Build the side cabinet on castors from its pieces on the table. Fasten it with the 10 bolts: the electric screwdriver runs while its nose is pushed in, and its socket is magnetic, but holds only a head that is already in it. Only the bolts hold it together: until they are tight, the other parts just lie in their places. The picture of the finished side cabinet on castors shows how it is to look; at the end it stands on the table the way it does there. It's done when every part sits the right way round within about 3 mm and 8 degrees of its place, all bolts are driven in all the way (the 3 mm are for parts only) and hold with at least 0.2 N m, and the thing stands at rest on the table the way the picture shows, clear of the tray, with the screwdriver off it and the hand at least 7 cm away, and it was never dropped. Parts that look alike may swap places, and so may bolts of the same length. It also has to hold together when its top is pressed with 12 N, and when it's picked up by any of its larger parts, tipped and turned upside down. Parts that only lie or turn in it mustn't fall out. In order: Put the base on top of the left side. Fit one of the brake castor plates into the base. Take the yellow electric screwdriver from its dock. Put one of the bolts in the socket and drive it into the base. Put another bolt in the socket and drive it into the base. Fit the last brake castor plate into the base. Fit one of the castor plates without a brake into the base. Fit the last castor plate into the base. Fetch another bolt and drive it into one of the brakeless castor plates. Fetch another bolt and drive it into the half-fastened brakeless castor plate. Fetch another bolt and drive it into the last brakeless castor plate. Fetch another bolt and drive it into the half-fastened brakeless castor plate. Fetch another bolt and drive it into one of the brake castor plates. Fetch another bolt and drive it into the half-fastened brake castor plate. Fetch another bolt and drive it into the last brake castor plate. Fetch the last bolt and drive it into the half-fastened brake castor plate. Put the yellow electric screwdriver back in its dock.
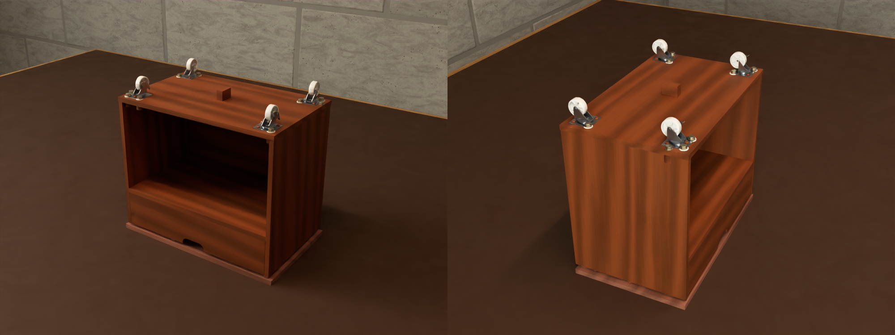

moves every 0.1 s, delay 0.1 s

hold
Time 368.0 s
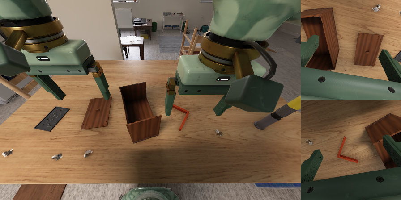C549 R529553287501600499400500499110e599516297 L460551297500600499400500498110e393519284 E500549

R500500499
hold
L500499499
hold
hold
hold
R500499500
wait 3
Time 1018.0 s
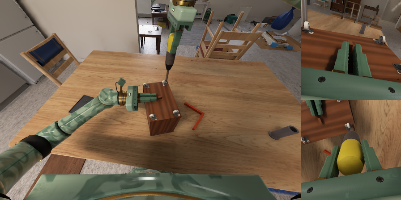C554 R523552350490599498486501599037e582508303 L510593323600502507507500400010e405596268 E500554

R498501502
R497501500
R498500498
R500500496
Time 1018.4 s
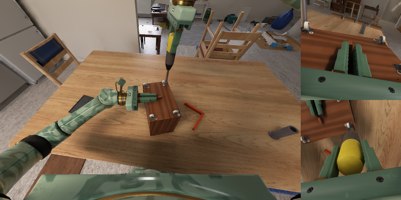C554 R522552351491600497486502599037e580508304 L510593323600502507507500400010e405596268 E500554

R501500497
R501500499
R500500500
R499501500
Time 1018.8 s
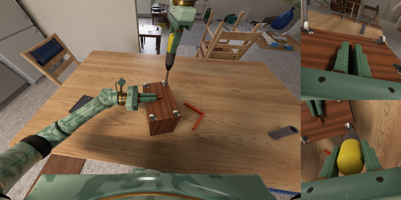C554 R522552350490600498486501599037e582508303 L510593323600502507507500400010e405596268 E500554

R499501500
R499502500
R500502500
R500502500
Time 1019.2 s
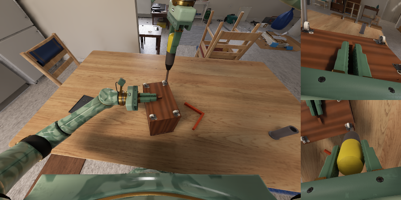C554 R522552351491600497486501599037e581508304 L510593323600502507507500400010e405596268 E500554

R501502500
hold
hold
hold
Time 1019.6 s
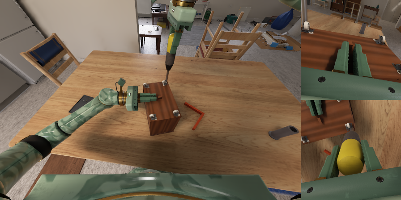C554 R523553351490599497486502599037e581509304 L510593323600502507507500400010e405596268 E500554

hold
R500502500
hold
hold
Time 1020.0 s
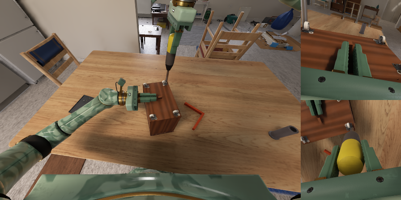C554 R523553351490600497486502599037e581508304 L510593323600502507507500400010e405596268 E500554

R499502500
hold
R499502499
R500502499
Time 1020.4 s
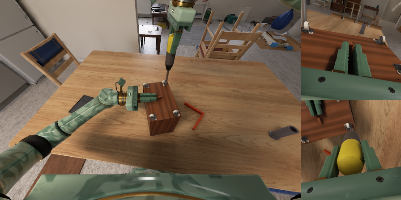C554 R522553351491600497486501599037e581508304 L510593323600502507507500400010e405596268 E500554

hold
R500503499
hold
hold
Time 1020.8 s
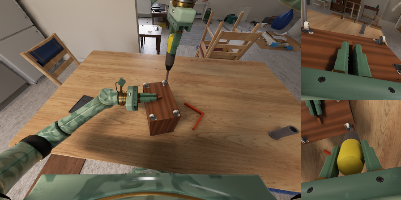C554 R522553351491600498486501599037e581509304 L510593323600502507507500400010e405596268 E500554

hold
hold
hold
hold
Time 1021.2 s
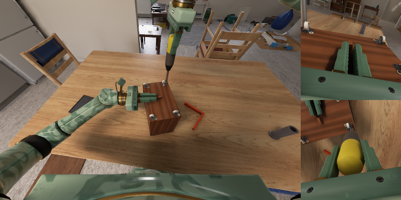C554 R522553351491600498486501599037e581509304 L510593323600502507507500400010e405596268 E500554

hold
R499502499
hold
hold
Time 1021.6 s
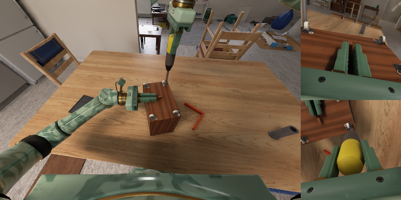C554 R522553351491600498486501599037e581509304 L510593323600502507507500400010e405596268 E500554

R499502499
hold
hold
hold
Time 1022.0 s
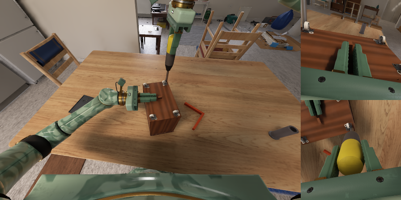C554 R522553351491600498486501599037e581509304 L510593323600502507507500400010e405596268 E500554

R500502499
hold
hold
R499502499
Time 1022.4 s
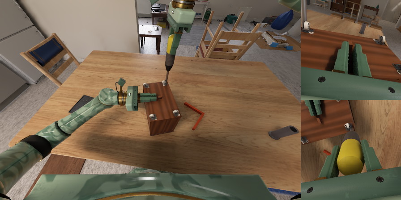C554 R522553351491600498486501599037e582509304 L510593323600502507507500400010e405596268 E500554

hold
hold
hold
hold
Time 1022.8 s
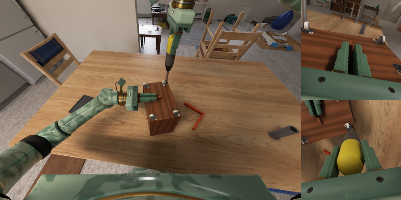C554 R522554351491600498486501599037e581509304 L510593323600502507507500400010e405596268 E500554

hold
hold
R499502500
hold
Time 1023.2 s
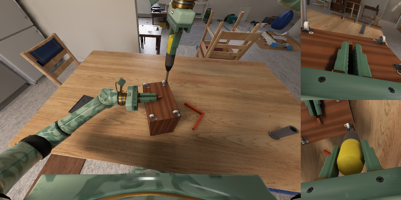C554 R522554351491600498486501599037e581509304 L510593323600502507507500400010e405596268 E500554

R499502499
R500502499
hold
hold
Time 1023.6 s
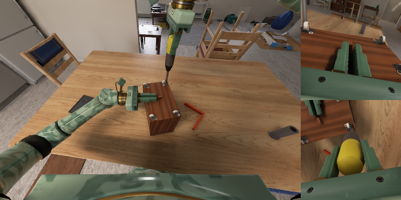C554 R522554351491600498485501599037e581509304 L510593323600502507507500400010e405596268 E500554

hold
R499502499
hold
hold
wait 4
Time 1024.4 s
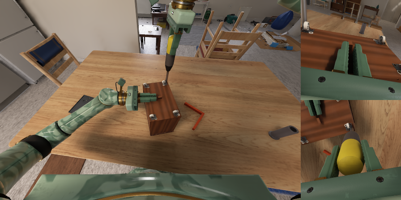C554 R522554351491600498486501599037e581509304 L510593323600502507507500400010e405596268 E500554

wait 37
R499501499
R499498499
R499494499
R500490499
R500483499
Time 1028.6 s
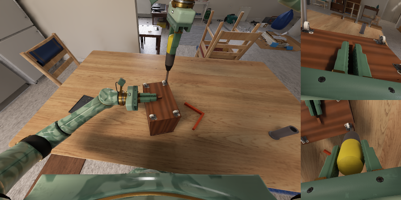C554 R522553351491600497486501599037e581509304 L510593323600502507507500400010e405596268 E500554

R499474498
R496474493
R491480484501500499500
R488489475501500498500 L498498499
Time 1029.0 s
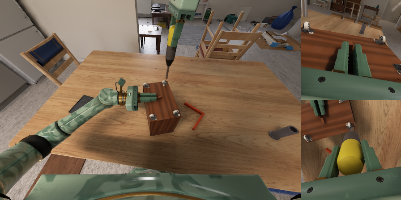C554 R522545350490599497486502599037e579504302 L510593323600502507507500400010e405596268 E500554

R485493470500500497500 L493494498
R484496469500500497500 L484490499500500501500
R484497468500500497500 L473487500501500502500
R485498468500500498500 L463491504503501506500
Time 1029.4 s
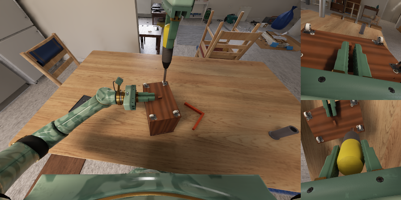C554 R516542339494600498486501599037e579501300 L507591323600503507507500400010e402594267 E500554

R484498468500500498500 L456503510505502513500
R485498473500500498500 L452515515506503519503
R488498480500500498500 L449521517507503521500
R493498487 L449522517507503522497
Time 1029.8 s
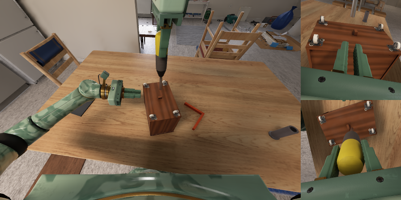C554 R509542325498600498486501599037e577499299 L487593327597523505503508400013e389581267 E500554

L452522518507503522500
L452523518507504523497
L450523518507505523500
L449522517507505522500
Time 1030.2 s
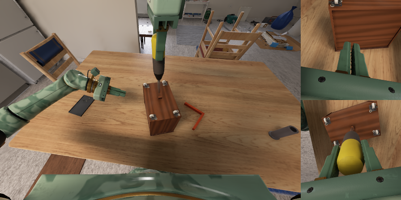C554 R508542323498600498486502599037e577498299 L469601333588548504496517401004e384573269 E500554

L448522517506506522500
L446523517505506523500
L446522517505507523500
L447522515505507523500
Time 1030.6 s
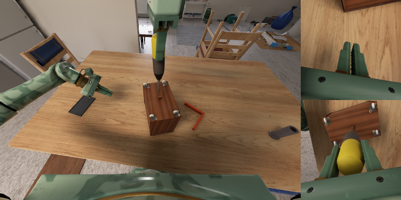C554 R508542323498600498486502599037e577498299 L447611340569572503482521404004e383565272 E500554

L448522514504508523500
L449522515503508522500
L449522516503508522500
L447522516503509523500
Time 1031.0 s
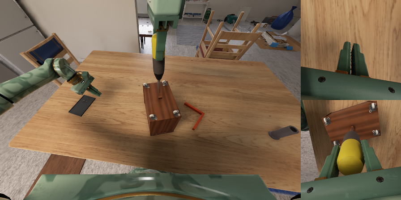C554 R508542323498600498486502599037e577498299 L425620346544590501465518408004e384560277 E500554

L447521515502509523500
L449519516501509522500
L454517515501508519500
L465515512502506515500
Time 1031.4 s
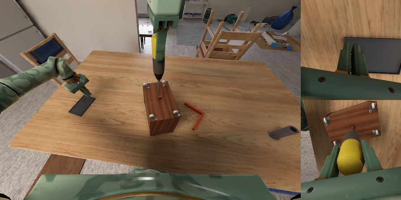C554 R508542323498600498486502599037e577498299 L403629352514599499450506414004e389558283 E500554

L482514506501503509500
R500498498 L494511502
L500507500
hold
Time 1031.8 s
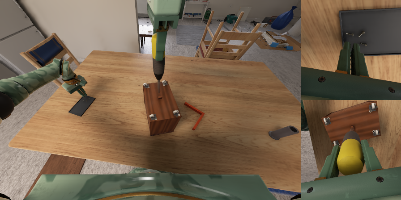C554 R508542323498600498486502599037e577498299 L393635355501600499445499416004e393559287 E500554

hold
hold
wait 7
L500500500
L500503500501500500500
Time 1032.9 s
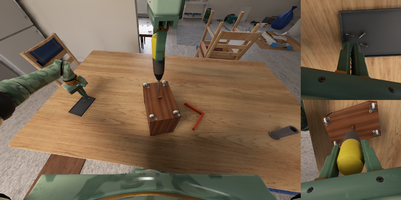C554 R508542323498600498486502599037e577498299 L393636356500600499445500416004e393560287 E500554

L501505499
L500506499
L500505500
L500505500
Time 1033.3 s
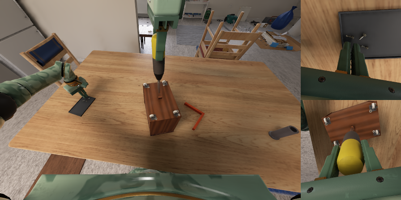C554 R508542323498600498486502599037e577498299 L393638356500600500445500416004e393561287 E500554

L500504499
L500504499
L500505499
L500506500
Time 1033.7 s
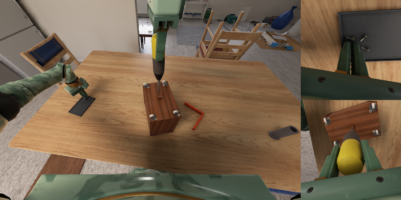C554 R508542323498600498486502599037e577498299 L393640356500600500445500416004e394562287 E500554

L500505500
L500503500
L500499499
hold
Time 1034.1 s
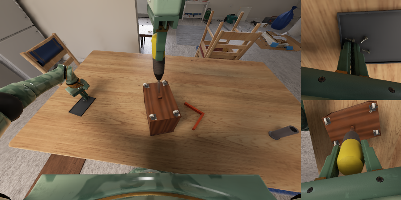C554 R508542323498600498486502599037e577499299 L393642356500600500445500416004e395563288 E500554

L500499500
hold
hold
hold
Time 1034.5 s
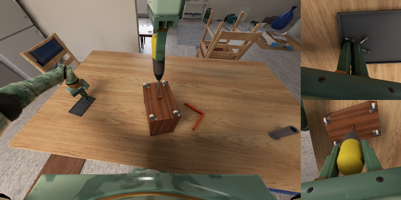C554 R508542323498600498486502599037e577498299 L393642356500600500445500416004e395563288 E500554

hold
L501498500
L501496500
L502495499
L505496497
L507498495
L507500494
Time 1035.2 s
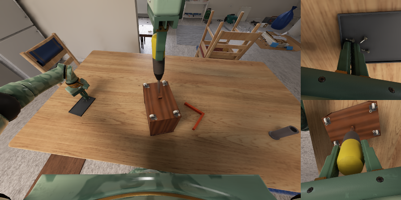C554 R508542323498600498486502599037e577498299 L395640355500600500445500416004e394562286 E500554

L506500494
L506500495
L507500495
L507500495
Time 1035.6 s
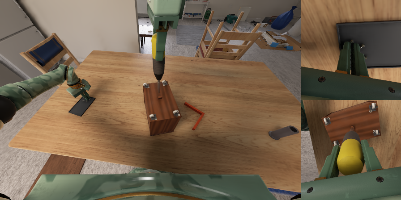C554 R508542323498600498486502599037e577498299 L397641353500600500445500416004e392562285 E500554

L505499495
L502498498
L500495500
L499492501
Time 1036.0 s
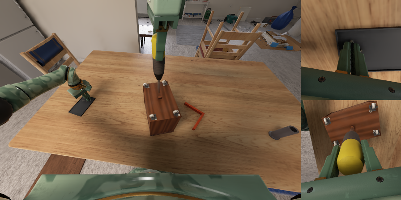C554 R508542323498600498486502599037e577498299 L399640352500600500445500416004e391562284 E500554

L500491500500503500500
L501493500500508500500
L501495500500512500504
L502496501500513500500
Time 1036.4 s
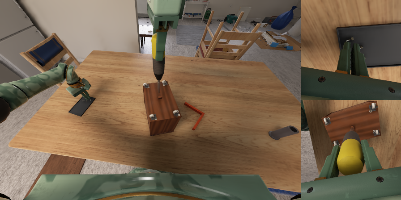C554 R508542323498600498486502599037e577498299 L399637352500600500439500421004e390560284 E500554

L502496501500511500500
L501497500500508500500
L500498499500505500500
hold
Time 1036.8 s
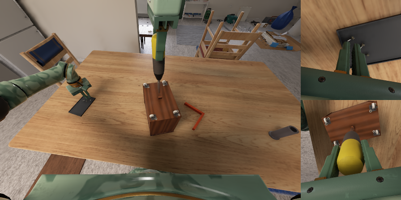C554 R508542323498600498486502599037e577498299 L399636353500600500428500430006e390559284 E500554

hold
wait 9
L500500499500501500500
L500500499500503500500
L501499499500507500500
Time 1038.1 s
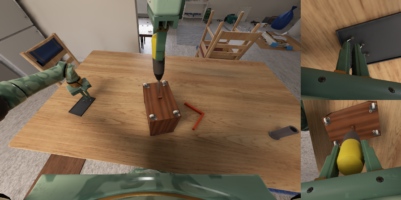C554 R508542323498600498486502599037e577498299 L399636353500600500426500432006e390559284 E500554

L501499500500511500500
L501500500500514500500
L502501500500517500500
L502501500500519500504
